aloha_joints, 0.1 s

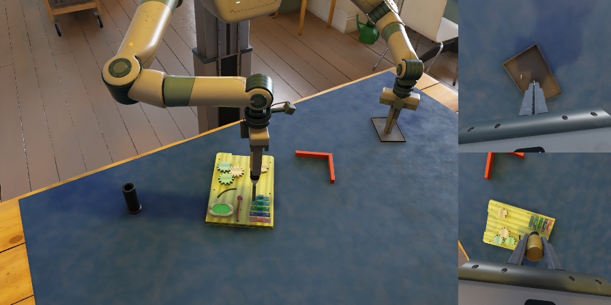R joints 61 45 -72 106 -111 91 -7, 573 -249 951, 1 2 -100, 90 -43 0, 34. L joints 20 51 -39 96 54 -78 -20, 510 404 776, 5 -7 -100, 75 66 0, 2. Torso joints 847. Base. Camera 1207 -673 1736, -64 34 -69, 47 88 0
[0.341, 0.889, -0.681, 1.681, 0.937, -1.354, -0.356, 0.01, 1.056, 0.785, -1.256, 1.846, -1.930, 1.589, -0.125, 0.27, 0.847, 0.000, 0.000, 0.000]

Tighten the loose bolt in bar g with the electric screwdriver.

[0.341, 0.889, -0.681, 1.681, 0.937, -1.354, -0.356, 0.00, 1.054, 0.783, -1.257, 1.844, -1.933, 1.587, -0.127, 0.00, 0.847, 0.000, 0.000, 0.000]
